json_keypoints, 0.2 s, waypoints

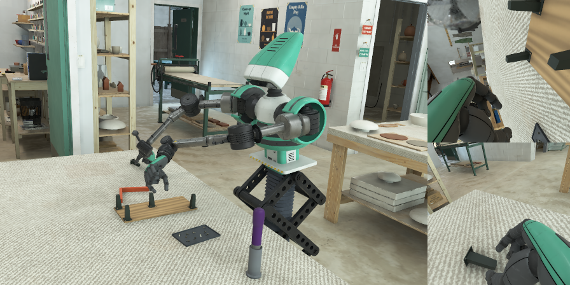R 485 -556 31, 28 -65 -71, -92 -39 0, 20, tips 15 23 124, 15 71 126, 6 44 74, -10 41 66, -22 39 59. L 623 75 123, -3 82 -58, -100 -2 2, 20, tips 15 -23 125, 15 -71 126, 6 -44 74, -10 -40 66, -21 -39 60. Base. Camera 1157 1402 686, -48 -84 -25, -87 49 5
{"right": {"points": [451.8, -478.2, 116.3, 503.3, -548.3, 31.3, 466.8, -563.9, 31.3], "thumb": [14.8, 22.6, 124.3], "index": [14.8, 71.0, 125.8], "middle": [6.1, 43.5, 74.5], "ring": [-9.8, 40.5, 65.9], "little": [-21.5, 39.3, 59.4]}, "left": {"points": [625.9, -23.1, 192.1, 602.8, 74.5, 123.3, 642.4, 75.3, 122.6], "thumb": [14.8, -22.7, 124.7], "index": [15.4, -71.0, 125.7], "middle": [5.8, -43.6, 74.0], "ring": [-9.5, -39.9, 65.9], "little": [-21.2, -39.2, 59.8]}, "base": [0.0, 0.0, 0.000]}

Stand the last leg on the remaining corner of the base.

{"right": {"points": [452.7, -485.9, 105.5, 504.5, -555.5, 20.5, 469.4, -571.0, 20.4], "thumb": [14.9, 23.1, 124.3], "index": [14.8, 70.4, 125.8], "middle": [6.5, 43.4, 74.3], "little": [-21.3, 39.6, 59.4]}, "left": {"points": [625.9, -23.0, 192.0, 602.9, 74.7, 123.2, 642.4, 75.5, 122.5], "thumb": [15.0, -22.4, 124.7], "index": [14.9, -71.0, 125.6], "middle": [5.7, -43.5, 74.0], "ring": [-9.6, -39.9, 66.1], "little": [-21.0, -39.2, 59.8]}, "base": [0.0, 0.1, 0.000]}
